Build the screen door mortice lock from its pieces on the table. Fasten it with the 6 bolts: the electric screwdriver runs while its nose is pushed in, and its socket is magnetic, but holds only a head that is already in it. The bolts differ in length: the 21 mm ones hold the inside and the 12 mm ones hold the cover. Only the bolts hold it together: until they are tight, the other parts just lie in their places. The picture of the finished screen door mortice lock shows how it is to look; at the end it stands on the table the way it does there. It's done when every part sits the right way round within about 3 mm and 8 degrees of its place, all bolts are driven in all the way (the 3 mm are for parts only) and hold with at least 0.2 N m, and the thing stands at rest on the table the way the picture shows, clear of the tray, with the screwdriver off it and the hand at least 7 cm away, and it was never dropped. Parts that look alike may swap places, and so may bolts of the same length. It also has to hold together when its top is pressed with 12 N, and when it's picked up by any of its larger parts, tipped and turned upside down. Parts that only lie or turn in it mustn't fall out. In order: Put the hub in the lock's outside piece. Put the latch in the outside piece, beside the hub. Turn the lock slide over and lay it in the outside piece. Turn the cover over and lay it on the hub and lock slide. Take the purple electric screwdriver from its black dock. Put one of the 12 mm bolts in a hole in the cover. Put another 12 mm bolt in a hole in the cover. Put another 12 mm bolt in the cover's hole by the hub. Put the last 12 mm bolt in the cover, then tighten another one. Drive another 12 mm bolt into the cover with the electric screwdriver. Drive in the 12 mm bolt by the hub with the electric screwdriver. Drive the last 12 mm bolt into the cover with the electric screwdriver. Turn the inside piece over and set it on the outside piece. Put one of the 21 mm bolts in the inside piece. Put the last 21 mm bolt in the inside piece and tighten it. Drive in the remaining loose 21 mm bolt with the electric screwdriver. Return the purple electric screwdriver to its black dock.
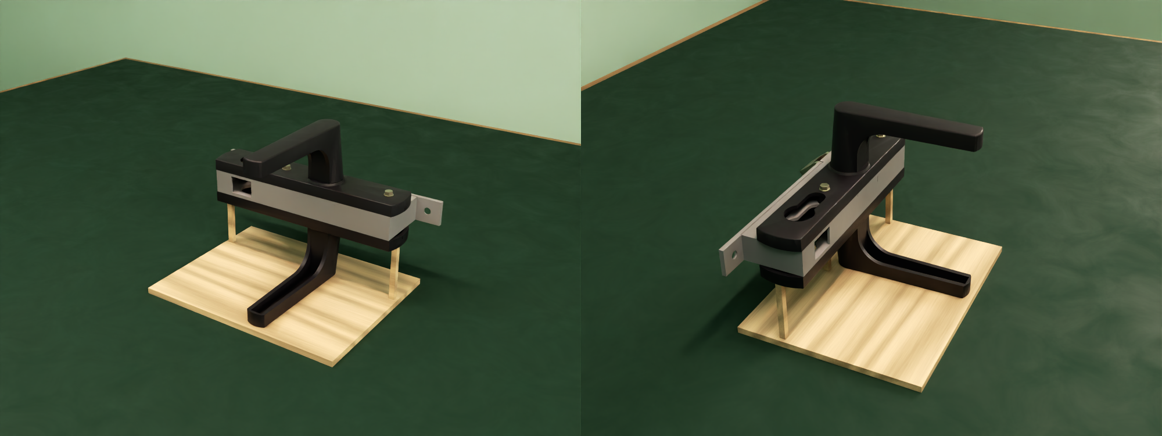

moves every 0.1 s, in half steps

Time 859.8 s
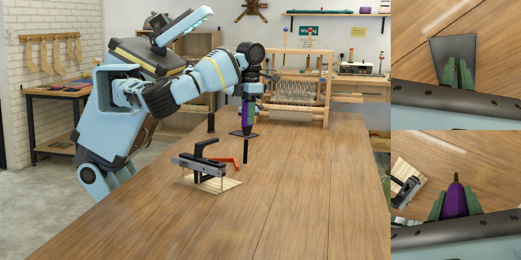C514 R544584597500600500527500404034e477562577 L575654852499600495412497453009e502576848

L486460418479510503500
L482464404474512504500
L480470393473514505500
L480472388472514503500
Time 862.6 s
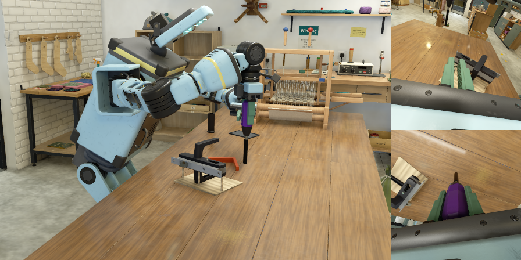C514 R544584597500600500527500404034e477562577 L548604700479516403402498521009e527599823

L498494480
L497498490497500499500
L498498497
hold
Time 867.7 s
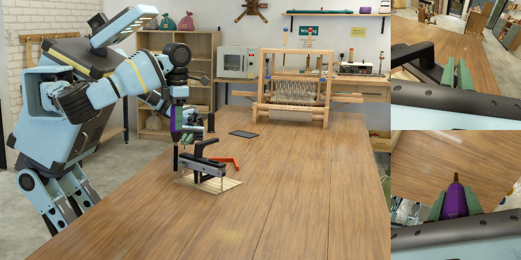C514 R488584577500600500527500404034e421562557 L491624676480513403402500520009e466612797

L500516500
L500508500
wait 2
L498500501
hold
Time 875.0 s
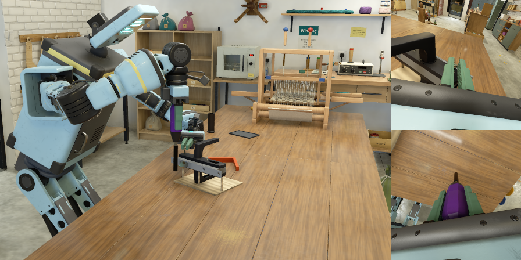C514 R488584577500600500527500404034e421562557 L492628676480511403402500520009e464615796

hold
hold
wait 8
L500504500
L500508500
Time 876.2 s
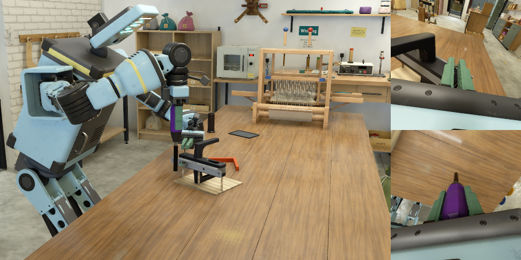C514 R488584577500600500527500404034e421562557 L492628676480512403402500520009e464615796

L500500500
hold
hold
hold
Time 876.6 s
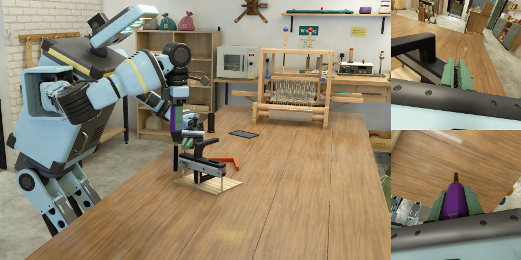C514 R488584577500600500527500404034e421562557 L492628676480512403402500520009e464615796

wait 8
L501500502
L501502502501500502500
L502502503
L499504503
L498504504502500499500
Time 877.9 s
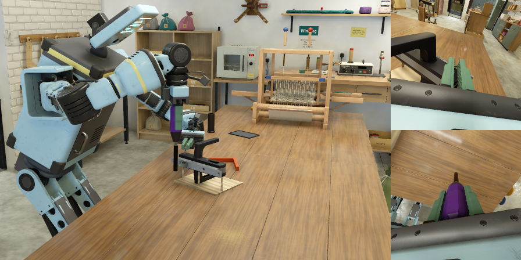C514 R488584577500600500527500404034e421562557 L492628676480512403402499520009e464615796

L495502503
L497502502
L500502500
hold
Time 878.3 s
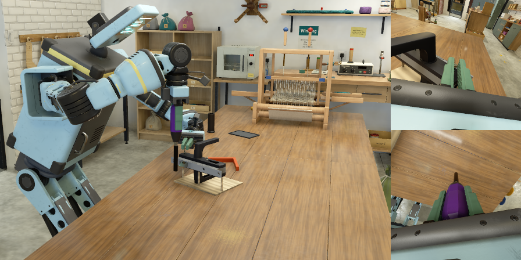C514 R488585577500600500527500404034e421562557 L492629676480512403402500520009e464615796

L502502499
L501500497
hold
L497500499
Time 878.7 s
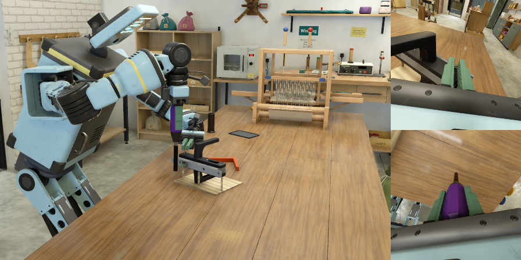C514 R488584577500600500527500404034e421562557 L492629676480513403402499520009e465614796

hold
L497502502
L497502502
hold
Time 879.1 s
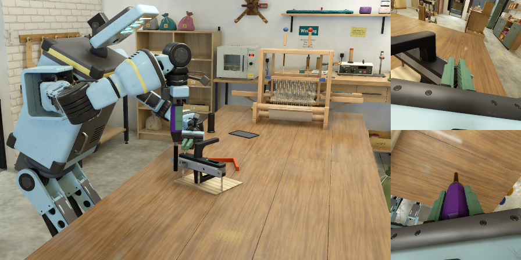C514 R488584577500600500527500404034e421562557 L492629676480512403402500520009e464615796

L497502499
hold
L499502498
L499502498
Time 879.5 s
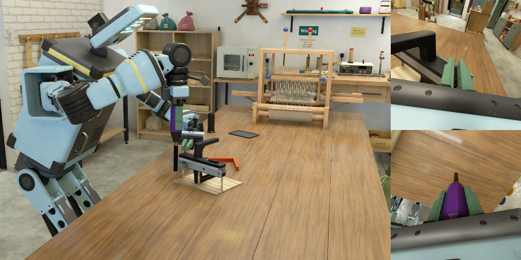C514 R488584577500600500527500404034e421562557 L492630676480513403402500520009e464615796

L498502501
L498502501
hold
hold
hold
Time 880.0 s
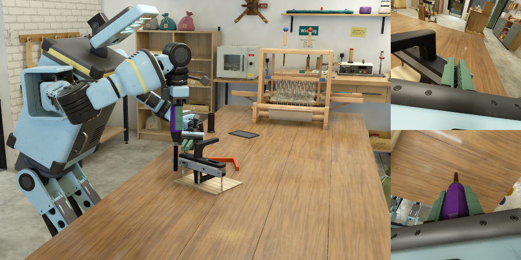C514 R488584577500600500527500404034e421562557 L492630676480512403402500520009e464615796

Le463554480
hold
hold
hold
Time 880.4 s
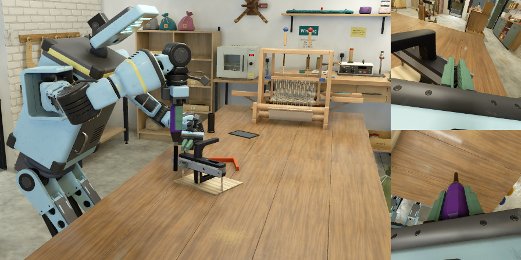C514 R488584577500600500527500404034e421562557 L492630676480513403402500520009e459622793

hold
hold
hold
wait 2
L500504500
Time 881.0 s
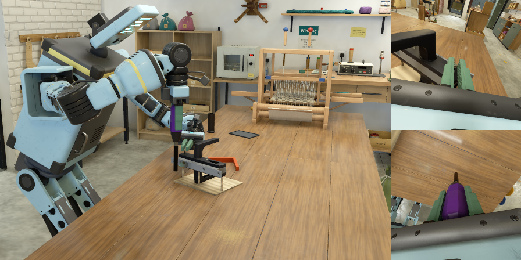C514 R488584577500600500527500404034e421562557 L492630676480513403402500520009e460622793

L500508500
L500508500
L500506500
L498506501
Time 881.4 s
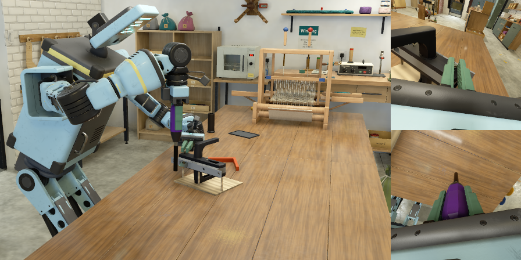C514 R488584577500600500527500404034e421562557 L492632676480512403402499520009e459623793

hold
L500502500
hold
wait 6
L498500501500500500514
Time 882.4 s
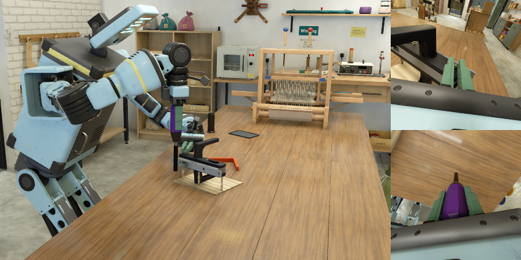C514 R488584577500600500527500404034e421562557 L492632676480512403402500520009e459623793

L498500501500500500509
hold
hold
hold
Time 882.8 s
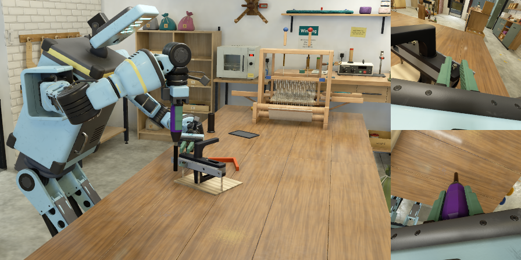C514 R488584577500600500527500404034e421562557 L491632676480512403402500520018e459623793

hold
hold
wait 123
R500496504 L501498502
R500496516e501488502 L501494506
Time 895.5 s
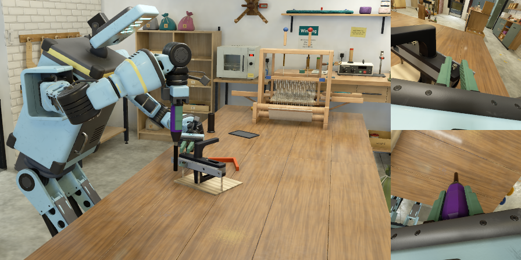C514 R488584578500600500527500404034e421562557 L492632676480512403402500520018e459623793

R501494532e502478503 L503486512
R501492553e506470506 L505476525503498498500
R503490571e512462512 L513466537508494498500
R504488589e518454519 L524456548516490495500
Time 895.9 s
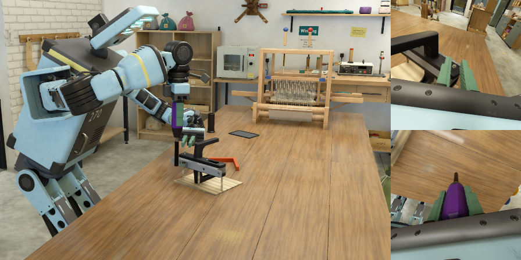C514 R489583590500600500527500404034e423557559 L494626682483517403401500517018e459619798

R504486600e523442526 L539450561523484491500e512418558
R503500603e530458531 L547462572533476489500
R501502604 L554464579539472488500e507404563
R505496606e542480540 L564454583544470483500
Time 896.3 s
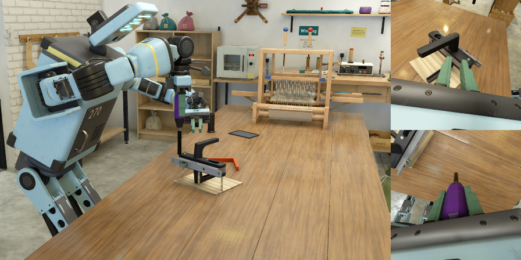C514 R490581610501600500527499404034e430548565 L503617696500538407400506503018e461598811

R501516604501500502500 L556474586547468486500e497424541
R504498605e543478549 L562454589545468482500
R501522604 L554474591547468488500e498456520
R506502604e544480558 L563454590546468484500
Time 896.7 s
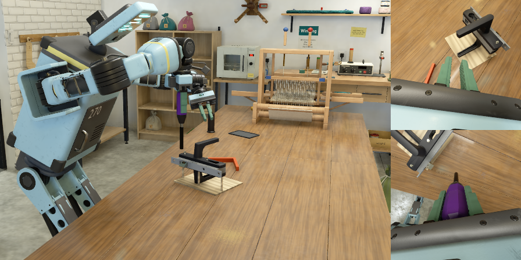C514 R490585635500600500527500404034e440545576 L517609717528568432404522482018e460582818

R502526601 L556474590548466487500e513480502
R504506600e541484564 L559450591548468483500
R501526599 L552466590547470488500
R505516602501500497500 L550458580541472487500
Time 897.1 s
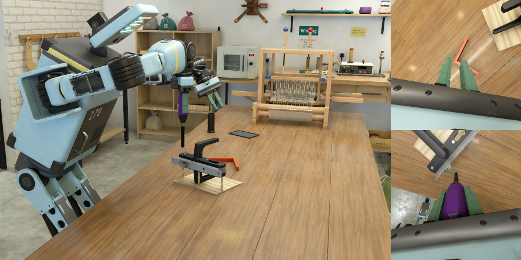C514 R491589657500600500527500404034e450544590 L530600736549580467414541470018e462576818

R502532597 L538478564534478491500
R504524584 L526482543523486496500
R503518568 L515490529515490498500
R502512546 L506496515
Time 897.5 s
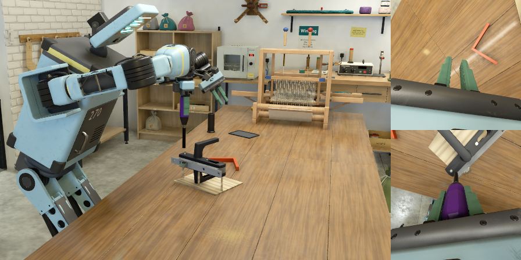C514 R492594674500600500527500404034e457546604 L535596745555582485418549469018e465574816

R502508527 L503498505504498500500
R501504513 L501498502
R500502504 L500500500502500499500
R499500503
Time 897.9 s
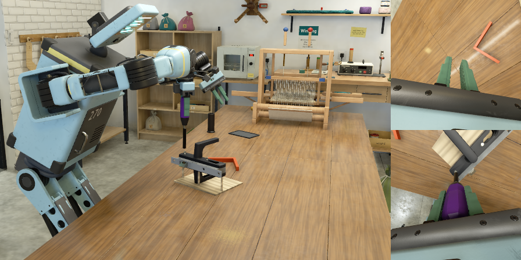C514 R492596677501600500527500404034e458547607 L535596746555582486419549469018e465574815

hold
hold
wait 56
R500500500
R500502500
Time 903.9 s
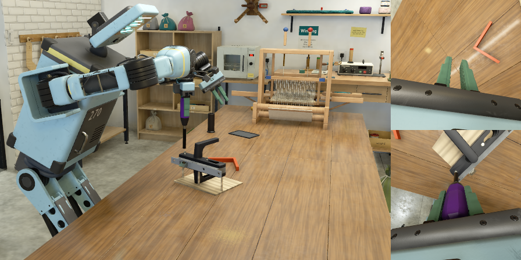C514 R492596677501600500527500404034e458547607 L535596746555582486419549469018e465574815

R502504499
R502506499
R501506502
R501504502
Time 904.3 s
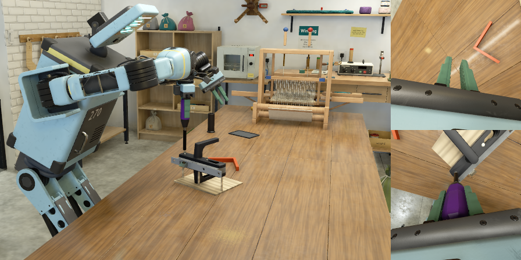C514 R492598677501600500527500404034e459548607 L535596746555582486419549469018e465574815

R500502500
hold
hold
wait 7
R500502500
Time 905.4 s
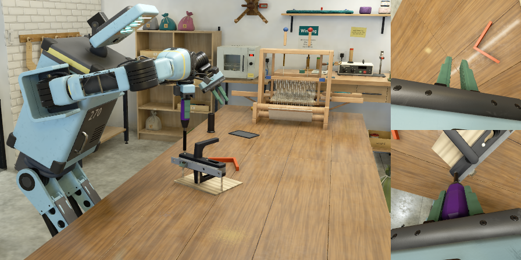C514 R492598677501600500527500404034e459548607 L535596746555582486419549469018e465574815

R500504500
R500506500
R500504500
R501506502
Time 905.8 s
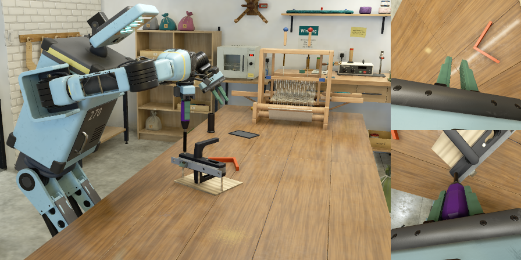C514 R492599677501600500527500404034e459549607 L535596746555582486419549469018e465574815

hold
R498508501
hold
R497506499
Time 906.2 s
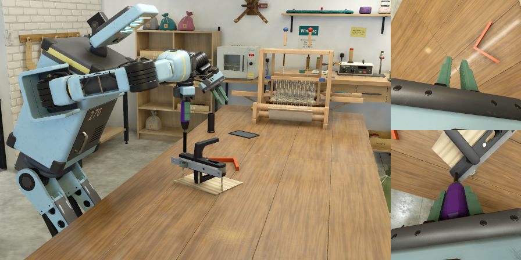C514 R492600677501600500527500404034e459549607 L535596746555582486419549469018e465574815

R497504499
R497506499
R499506498
R501506497
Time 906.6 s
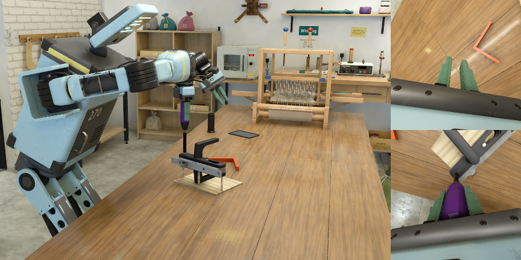C514 R492600677501600500527500404034e459549607 L535596746555582486419549469018e465574815

hold
R502506499
R503506501
R502508503
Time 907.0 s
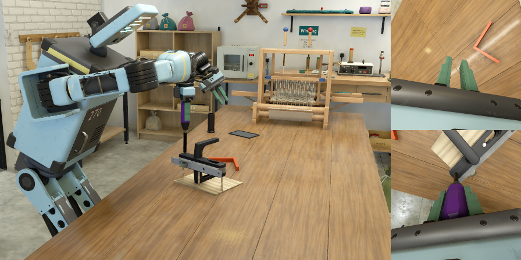C514 R493600677501600500527500404034e459550607 L535596746555582486419549469018e465574815

hold
R499506503
R498506504
R495506503
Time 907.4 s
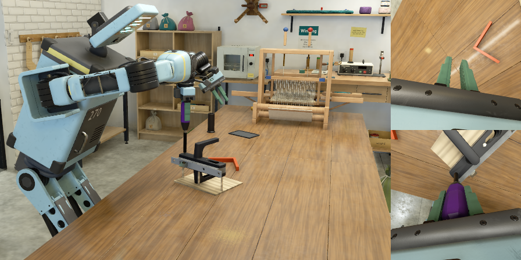C514 R493600677501600499527499404034e459549608 L535596746555582486419549469018e465574815

R496506500
hold
R501508497
hold
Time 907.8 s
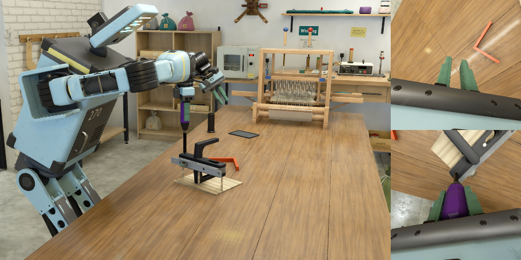C514 R492601677501600500527499404034e459549607 L535596746555582486419549469018e465574815

R500506500
hold
hold
R500508500
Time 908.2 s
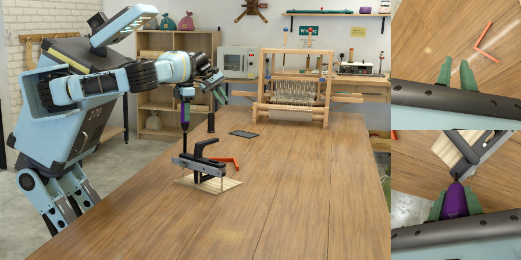C514 R492601677501600500527500404034e459550607 L535596746555582486419549469018e465574815

hold
hold
hold
hold
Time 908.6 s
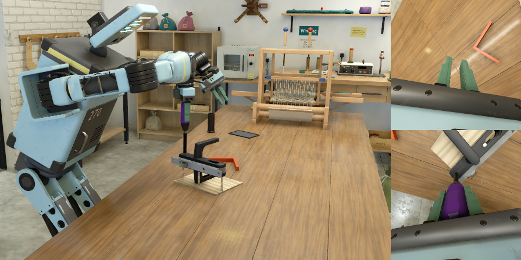C514 R492601677501600500527500404034e459550607 L535596746555582486419549469018e465574815

hold
R498508501
hold
hold
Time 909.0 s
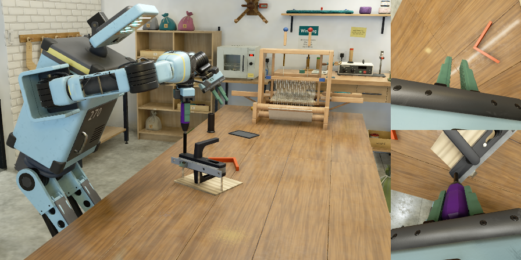C514 R492601677501600500527500404034e459550607 L535596746555582486419549469018e465574815

R500506500
hold
hold
R500508500
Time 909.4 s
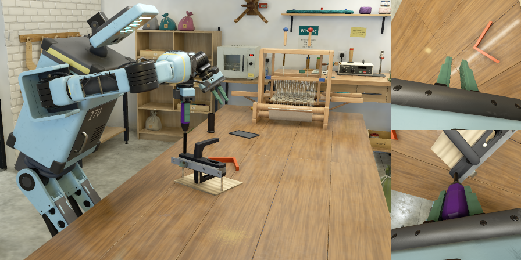C514 R492601677501600500527500404034e459550607 L535596746555582486419549469018e465574815

hold
hold
hold
hold
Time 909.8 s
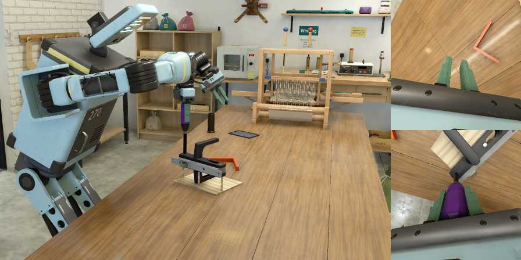C514 R493601677501600500527500404034e459550607 L535596746555582486419549469018e465574815

hold
R498508501
hold
hold
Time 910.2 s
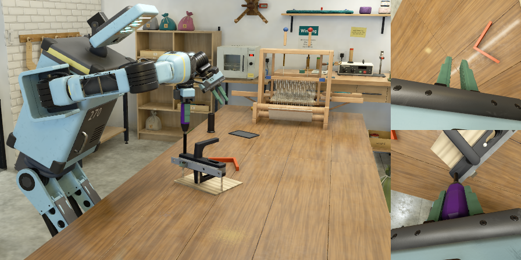C514 R492602677501600500527500404034e459550607 L535596746555582486419549469018e465574815

R500506500
hold
hold
hold
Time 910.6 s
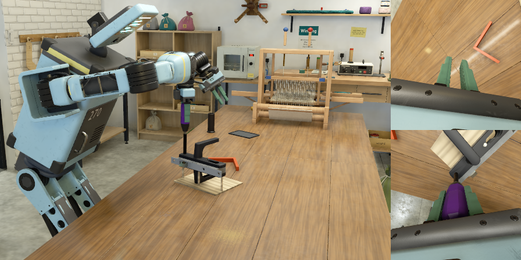C514 R492602677501600500527500404034e459550607 L535596746555582486419549469018e465574815

hold
Re512572500
hold
hold
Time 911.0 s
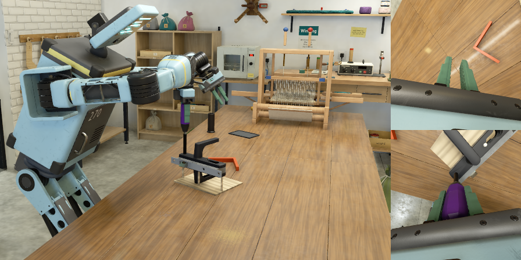C514 R492602677501600500527500404034e461559607 L535596746555582486419549469018e466575815

hold
hold
hold
R500508500
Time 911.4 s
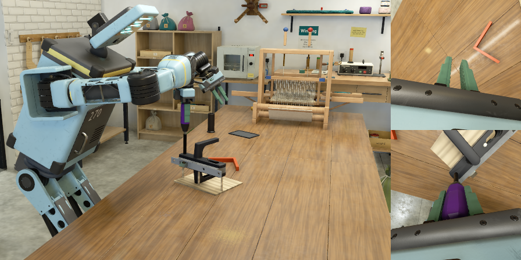C514 R492602677501600500527500404034e461559607 L535596746555582486419550469018e466575815

hold
hold
hold
R500508500
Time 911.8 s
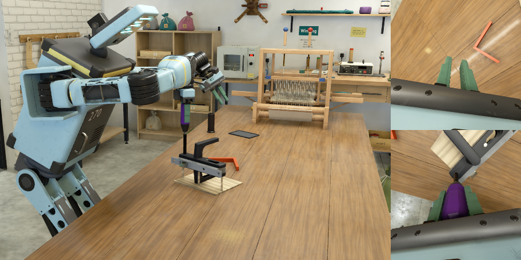C514 R492602677501600500527500404034e461559607 L535596746555582486419550469018e466575815

hold
hold
hold
hold
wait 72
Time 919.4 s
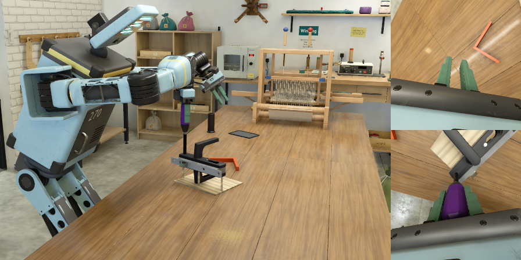C514 R492602677501600500527500404034e461559607 L535596746555582486419550469018e466575815

hold
hold
hold
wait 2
R500504500
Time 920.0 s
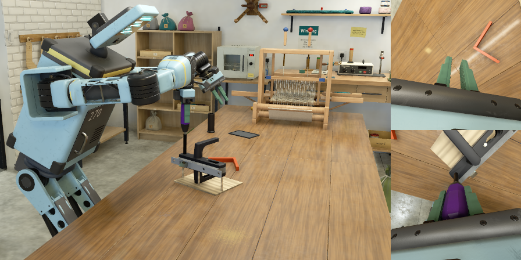C514 R492602677501600500527500404034e461559607 L535596746555582486419550469018e466575815

R500498500
R500486500
R500472500
R500450500
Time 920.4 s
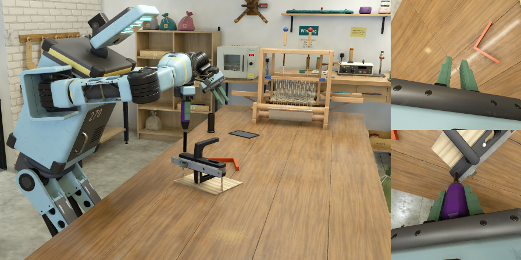C514 R493598677501600500527500404034e460558608 L535596746555582486419549469018e466575815

R503436498e494450506
R515432494 Le498498501
R530430487e488440512
R549434480e489444516 Le498494501
